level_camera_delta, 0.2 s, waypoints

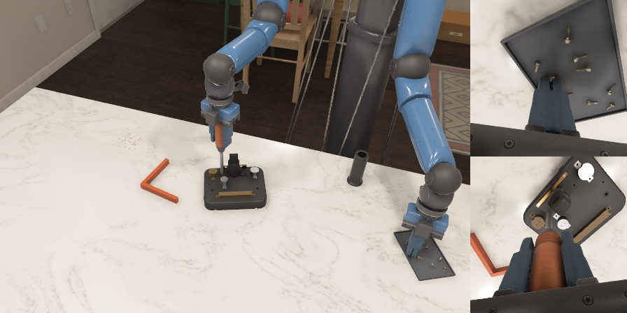R -42 738 879, -1 100 -1, 83 0 -56, 32. L 458 896 619, -10 98 -19, 89 0 -46, 2. Base. Camera 1674, 0 68 74, 100 0 0

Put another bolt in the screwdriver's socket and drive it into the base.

R500504500500500500468 L498497500500500500498 B500500500
